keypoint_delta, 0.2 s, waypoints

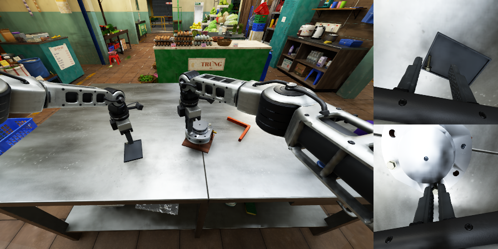R 10 389 443, -1 100 -1, 38 -1 -92, 9. L -263 444 433, 0 100 0, 51 0 -86, 44. Base. Head 0 40. Camera 491, 0 64 77, 100 0 0

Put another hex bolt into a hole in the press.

R500505500503500492497500508 L500500500500500500500500500 B500500500
